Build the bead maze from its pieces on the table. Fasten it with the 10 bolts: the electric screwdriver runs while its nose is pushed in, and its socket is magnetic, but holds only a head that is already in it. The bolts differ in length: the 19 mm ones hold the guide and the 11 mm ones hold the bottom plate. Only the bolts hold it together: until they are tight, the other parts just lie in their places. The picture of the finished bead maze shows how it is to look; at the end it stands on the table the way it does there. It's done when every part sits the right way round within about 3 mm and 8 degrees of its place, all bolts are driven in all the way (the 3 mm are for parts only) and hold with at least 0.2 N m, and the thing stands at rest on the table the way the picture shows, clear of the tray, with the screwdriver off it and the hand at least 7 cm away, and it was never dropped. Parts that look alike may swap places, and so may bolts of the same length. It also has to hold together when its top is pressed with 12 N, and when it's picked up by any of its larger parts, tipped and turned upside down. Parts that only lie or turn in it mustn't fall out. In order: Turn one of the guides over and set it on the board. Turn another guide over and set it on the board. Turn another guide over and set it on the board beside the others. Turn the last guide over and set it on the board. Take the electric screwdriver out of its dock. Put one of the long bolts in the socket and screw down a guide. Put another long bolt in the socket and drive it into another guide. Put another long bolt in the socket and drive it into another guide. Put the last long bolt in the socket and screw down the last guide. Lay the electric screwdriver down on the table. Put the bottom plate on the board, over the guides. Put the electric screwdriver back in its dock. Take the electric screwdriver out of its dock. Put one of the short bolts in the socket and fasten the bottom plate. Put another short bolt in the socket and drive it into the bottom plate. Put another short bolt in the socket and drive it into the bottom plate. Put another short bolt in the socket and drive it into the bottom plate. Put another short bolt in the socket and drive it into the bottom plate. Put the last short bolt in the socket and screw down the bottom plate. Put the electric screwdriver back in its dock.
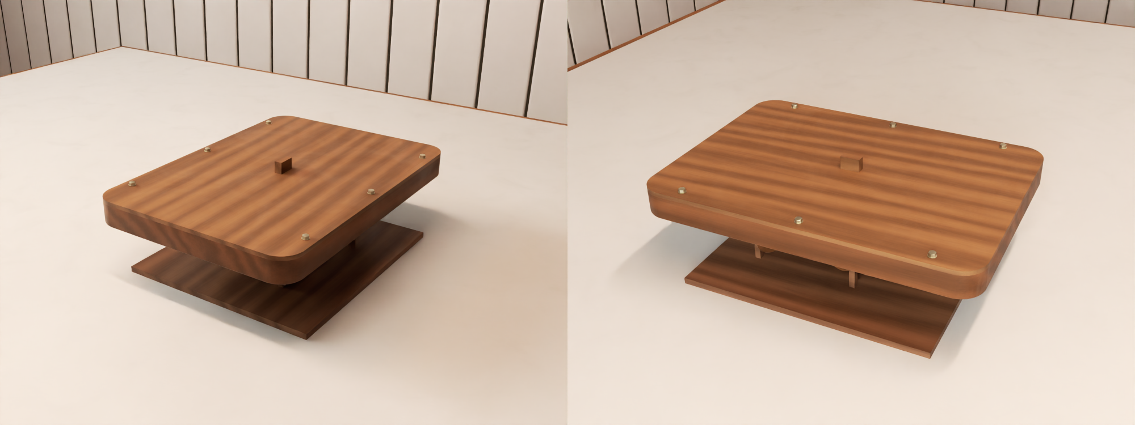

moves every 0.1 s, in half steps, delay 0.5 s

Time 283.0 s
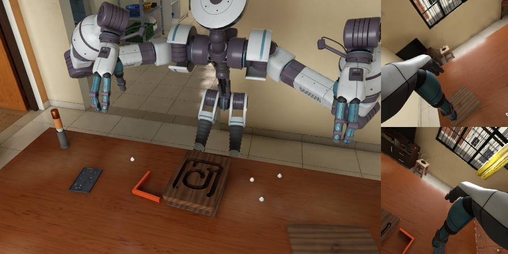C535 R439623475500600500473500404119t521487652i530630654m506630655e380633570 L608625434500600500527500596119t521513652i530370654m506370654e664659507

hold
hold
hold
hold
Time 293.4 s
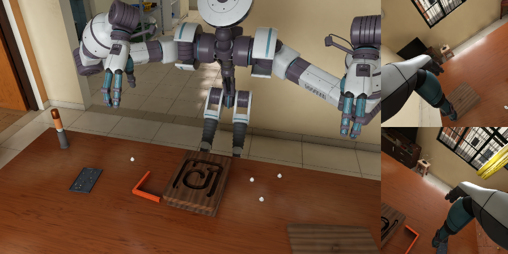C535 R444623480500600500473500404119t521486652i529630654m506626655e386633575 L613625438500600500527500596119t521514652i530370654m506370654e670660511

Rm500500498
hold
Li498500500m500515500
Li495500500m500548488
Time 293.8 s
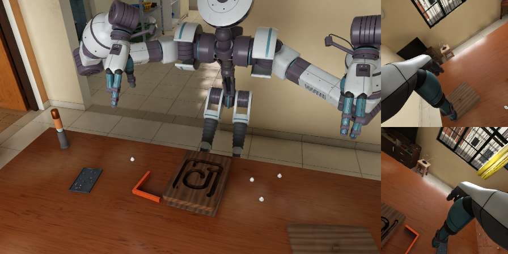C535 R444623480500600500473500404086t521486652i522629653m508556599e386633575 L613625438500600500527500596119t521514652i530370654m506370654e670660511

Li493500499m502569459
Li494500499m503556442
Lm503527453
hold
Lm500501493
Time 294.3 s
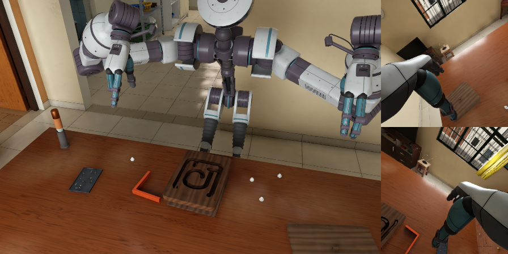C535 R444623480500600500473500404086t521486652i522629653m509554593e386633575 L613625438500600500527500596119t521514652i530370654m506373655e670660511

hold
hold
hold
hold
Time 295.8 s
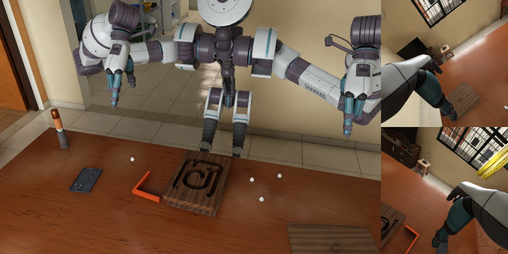C535 R444624480500600500473500404085t521486652i522629653m509554593e386633575 L613625438500600500527500596085t521514652i522371653m508445593e670660511

R494608545519560475500t500505499i500489493e481510540 L447516452439508460500t500495499i501511492e503534507
R496596544517562479500t500506499i501489487e485496538 L445494457436512457500t500494499i502511486
R496608548518564483500t500508500i503490484e487506533 L441502468439514454500t500492499i503510483e505530511
R496596548518566487500t500509498i503491487e490506527 L437490479440518451500t500491498i502509489
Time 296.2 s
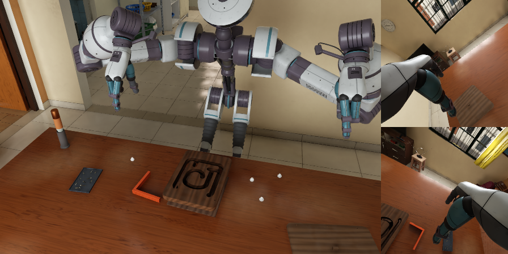C535 R444631483508600505458508410066t522497655i522612654m509554593e384631579 L610626432511598483528513595066t522503655i521388654m508445593e671659513

R495596551517566490500t500510492i502491493e491498524 L434488491441520450500t501490492i502509495
R495604555517566494500t502511485i501492498e492504521 L429498500443520449500t502489485i501503499e508530516
R492598554517566499500t502511482i500497500e493500519 L426496506443520449500t502489482i501504500
R491590555516566501500t501510487i500497500e496494515 L419486516445522448500t501490487i500504500
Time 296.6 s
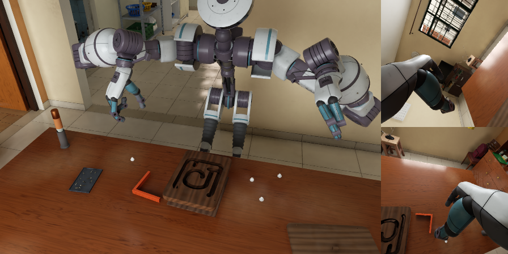C535 R444653493528596509427527437050t522506653i523597645m509554593e380632588 L600627421533577445541541581049t522494653i523404643m508445593e672664514

R491598562518564505500t500509494e496498511 L414504525449522447500t500491494i500504500
R491590562515564508500t500503501i500499500e498500505 L412500534446520446500t500499501i500501499e505520515
R491590562515562513500t501500501i501495498m500500498e500496500 L413506541448520445500t500499500i501505498m500501498
R491590562516562515500t501507496i502489496m500499496e503498492 L411510546450520446500t501492497i502511496m500501496
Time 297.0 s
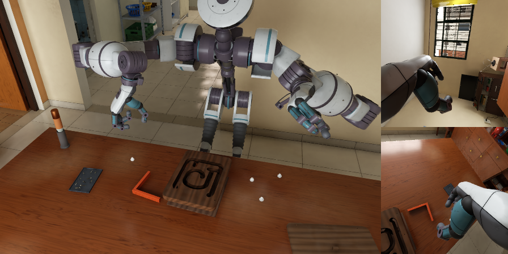C535 R444673503537593504409537480030t523520643i525586635m509554593e378633594 L587622418544534417566549556031t524480643i525413635m508445593e673669517

R492592563516560519500t501513494i502486495e504498485 L412520548451518448500t501486494i502514495
R491588562515558522500t501511495i501492497m500500496e507502481 L415522549453518451500t501488496i501508497m500500496
R489586562514556525500t499499502i498509504m500500503e509498476 L416524552456516452500t499502502i498491504m500500503
R492586563514554525500t499494503m500500503 L420528555458516453500t499506503m500500503
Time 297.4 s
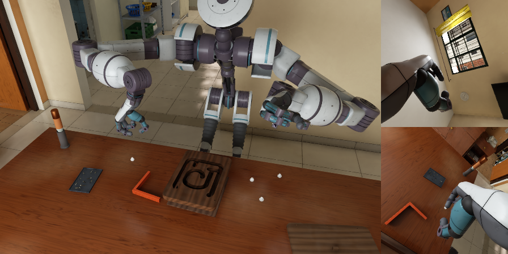C535 R442692515534594497410534526021t524528635i525584635m509554593e377632597 L569619423536486408589536529021t524472635i526416635m508445593e673673519

R493586561514548525500m500500503e509526472 L420542555461516454500
R495574546510538522500m500501502 L424540555462516456500m500499502
R497568530508526516500 L427544556464516457500i500499500
R501558515504514509500 L431548556465516459500
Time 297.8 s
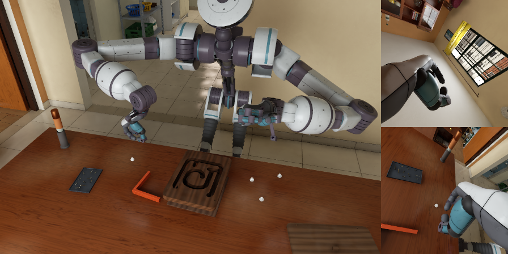C535 R439711528520598495426518565003t525539630i528572631m509554588e377632596 L550621433513448416599509510002t525460630i528429631m508446588e673677521

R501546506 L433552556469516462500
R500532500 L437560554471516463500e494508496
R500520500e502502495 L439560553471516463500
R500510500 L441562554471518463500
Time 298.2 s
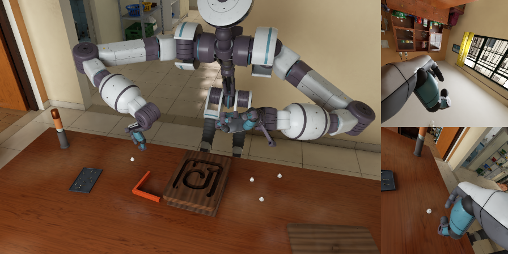C535 R437728540502600499448502586016t524533633i525583636m509554592e379636591 L533627446485427433598479501015t524467633i525417636m508446592e672679521

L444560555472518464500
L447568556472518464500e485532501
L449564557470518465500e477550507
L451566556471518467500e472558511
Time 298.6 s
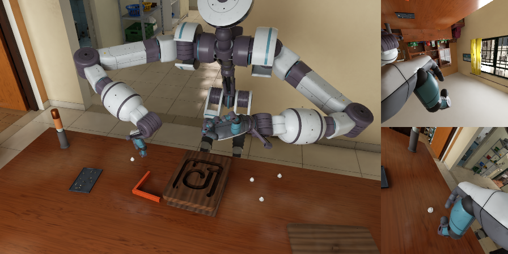C535 R437737541500600500452500588016t524533633i525583636m509555593e380641588 L519638458459422452589454499015t524467633i526417636m508445593e671682521

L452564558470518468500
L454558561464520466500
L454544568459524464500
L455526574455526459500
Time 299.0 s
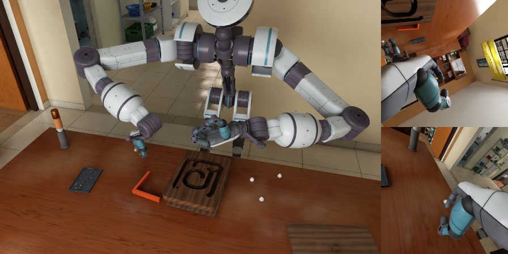C535 R437738541500600500451500587016t524533633i525583636m509555593e380641588 L506652470436428474575433500015t524467633i526417636m508445593e668686521

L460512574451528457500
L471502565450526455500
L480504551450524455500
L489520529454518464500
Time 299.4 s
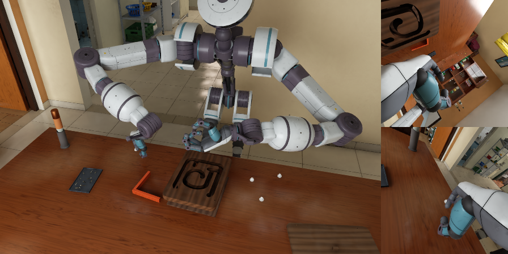C535 R437738541500600500451500587016t524533633i525583636m509555593e380641588 L496665484419442499558419509015t524467633i526417636m508445593e663693522

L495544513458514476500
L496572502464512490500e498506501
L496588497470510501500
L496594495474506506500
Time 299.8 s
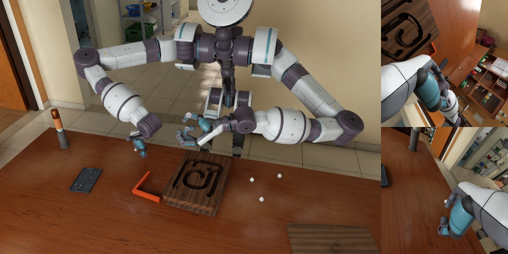C535 R437738541500600500451500587016t524533633i525583636m509555593e380641588 L488669499408473530536412530015t524467633i526417636m508445593e658685513

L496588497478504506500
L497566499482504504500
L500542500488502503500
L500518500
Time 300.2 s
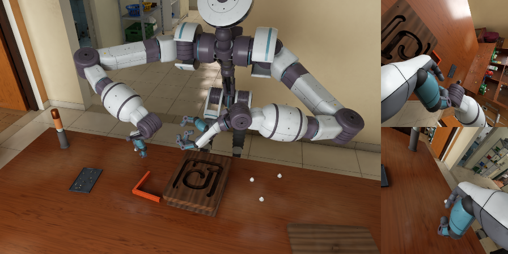C535 R437738541500600500451500587016t524533633i525583636m509555593e380641588 L487680502410496543528419552015t524467633i526417636m508445593e655681508

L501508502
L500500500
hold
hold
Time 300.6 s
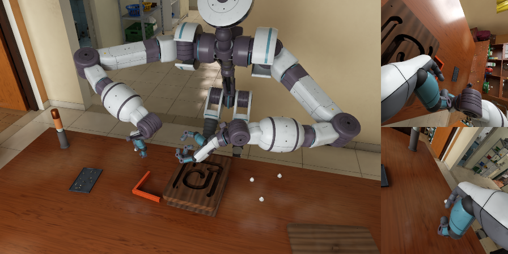C535 R437738541500600500451500587016t524533633i525583636m509555593e380641588 L487696502412500547533429562015t524467633i526417636m508445593e656688513

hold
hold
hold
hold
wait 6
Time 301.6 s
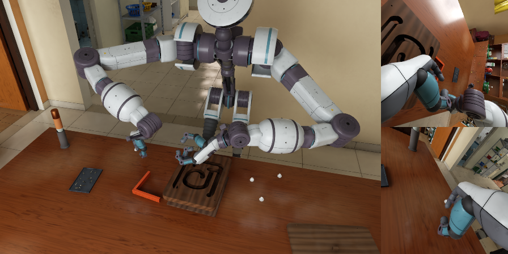C535 R437738541500600500451500587016t524533633i525583636m509555593e380641588 L487698502412500547533429562015t524467633i526417636m508445593e656690514

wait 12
R501500513500506500500
R503498530499514498500
R505498553499522498500
R506500570499530498500e482502557
R507500572502530499500 Le500492496
R507500557503524501500
R505500533503514501500
hold
R498500501500502500500
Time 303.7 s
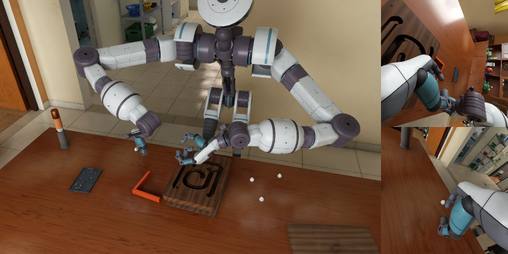C535 R438737546500600499459501591016t524533633i525583636m509555593e378642593 L487698502412500547533429562015t524467633i526417636m508445593e656690514

hold
hold
hold
hold
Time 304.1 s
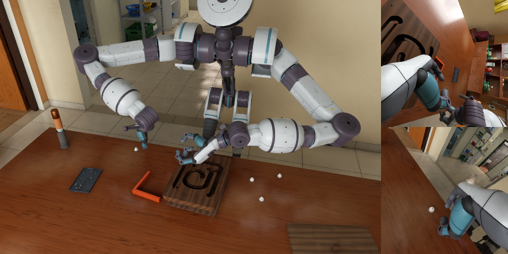C535 R439738558500600500475500597016t524533633i525583636m509555593e376642602 L487698502412500547533429563015t524467633i526417636m508445593e656689513

hold
hold
hold
hold
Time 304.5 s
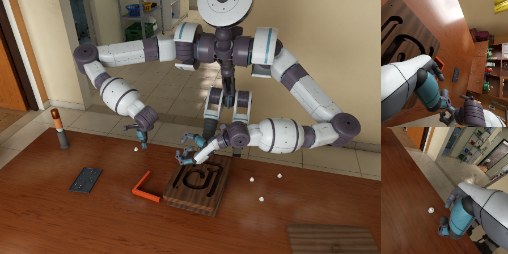C535 R439738558500600500476500597016t524533633i525583636m509555593e376642602 L487698502412500547533429562015t524467633i526417636m508445593e656689513

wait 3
R496502500
R488504499
R479508497
R470510497
R467514496
R468518497
R477520498
R487520500
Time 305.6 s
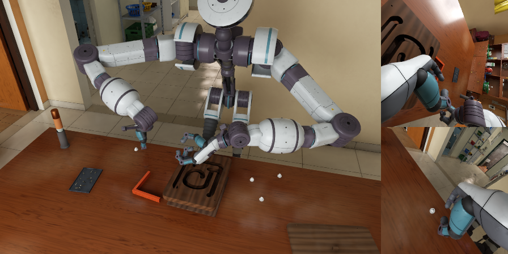C535 R437738558500600500476500597016t524533633i525583636m509555593e375642603 L487698502412500547533429562015t524467633i526417636m508445593e656689513

R496518500
R500516500
R500512500
R500508500
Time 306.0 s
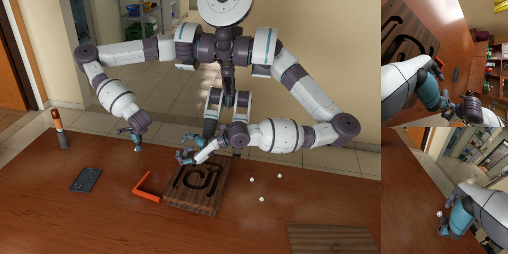C535 R431741557500600500476500597016t524533633i525583636m509555593e375643606 L487698502412500547533429562015t524467633i526417636m508445593e656689513

R500504500
hold
hold
Ri500500499
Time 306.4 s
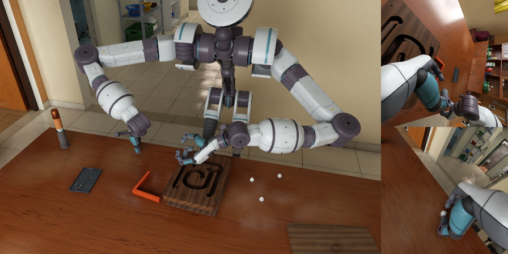C535 R430745557500600500476500597016t524533633i525583636m509555593e375644606 L487698502412500547533429562015t524467633i526417636m508445593e656689513

hold
hold
R500502500
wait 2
R500502500i500500501
hold
Ri500501501
hold
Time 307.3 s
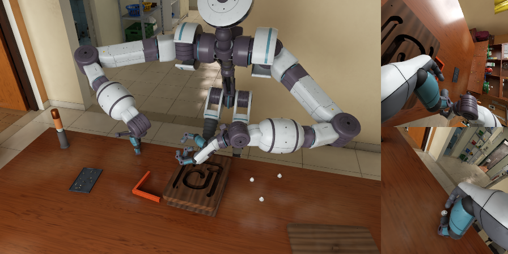C535 R430746557500600500476500597016t524533633i526583635m509555593e375645606 L487698502412500547533429562015t524467633i526417636m508445593e656689513

Rt500503500i500498501
Rt500505500i500496501
hold
Ri500496500
hold
Rt500501500
R500500500t500498500i500499500m500500499
Rt500500499i500497499m500500496
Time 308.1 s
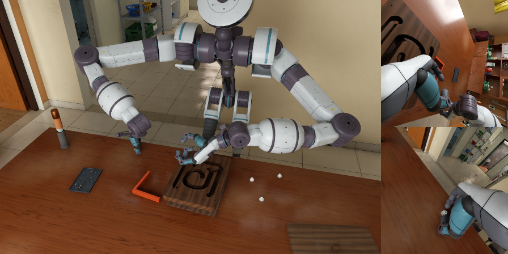C535 R430746557500600500476500597012t524536633i526581635m509555593e375645606 L487698502412500547533429562015t524467633i526417636m508445593e656689513

R500502500t501501499i501496499
Rt501502499m500500496
Rt500502500m500500496
Rt500502500i500498500m500500496
Rt500502500m500500496
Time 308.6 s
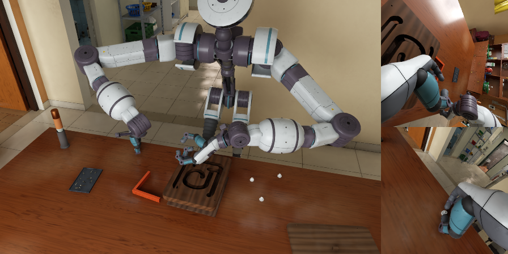C535 R430746557500600500476500597009t524537633i526578635m509555593e375645606 L487698502412500547533429562015t524467633i526417636m508445593e656689513

Rt500502500i500498500m500500496
Rt500502500i500498500m500500496
Rt500502500i500498500
Rt500503500
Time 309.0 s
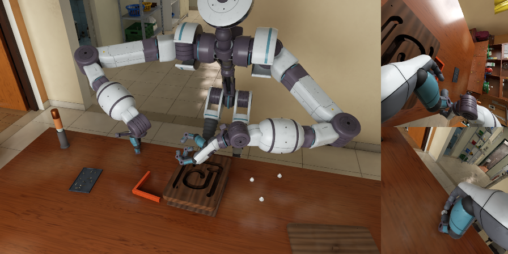C535 R430746557500600500476500597005t524539632i527574634m509555587e375645606 L487698502412500547533429562015t524467633i526417636m508445593e656689513

R500502500t500503499i500497499
hold
Rt500503499
hold
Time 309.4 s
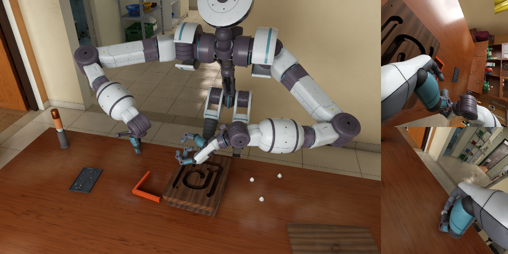C535 R430746557500600500476500597003t524540633i527572634m509555582e375645606 L487698502412500547533429562015t524467633i526417636m508445593e656689513

hold
hold
hold
hold
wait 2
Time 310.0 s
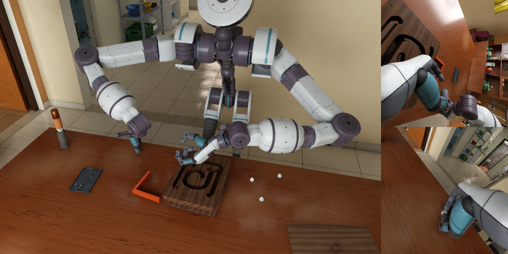C535 R430746557500600500476500597003t524541633i527572635m509555581e375645606 L487698502412500547533429562015t524467633i526417636m508445593e656689513

Re510660579
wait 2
R487500506
R487496506
R489488505t501504499
R496478502
R499466498499500498500
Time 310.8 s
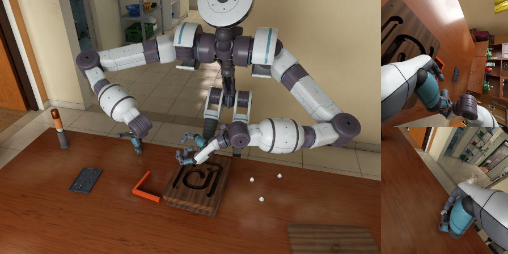C535 R432746557501600500474500597003t524541633i527572634m509555581e375652608 L487698502412500547533429562015t524467633i526417636m508445593e656689513

R501460497500500496500
R499456494501500493500
R498458492503500488500
R497462488503500483500
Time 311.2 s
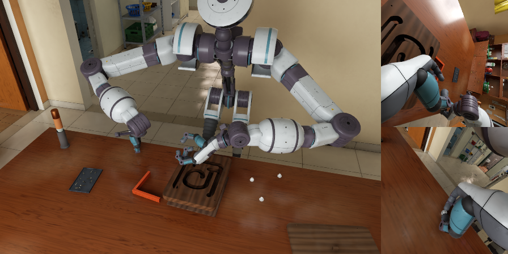C535 R430744557500600500476500597002t524541633i527572635m509555581e376665616 L487698502412500547533429563015t524467633i526417636m508445593e656689513

R499468487501500479500
R501470484501500478500
R501474484501500478500
R500478482501502478500
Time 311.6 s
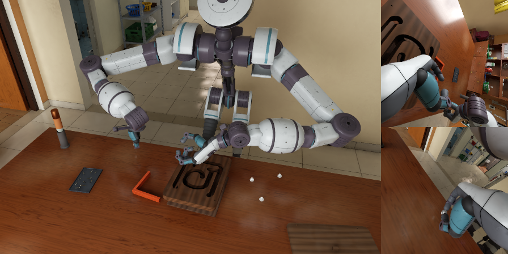C535 R430736557504600500476501597002t524541633i527572635m509555581e375662617 L487698502412500547533429562015t524467633i526417636m508445593e656689513

R500482482500502476500
R500484482498500477500
R499484483496500478500
R500484482496500478500
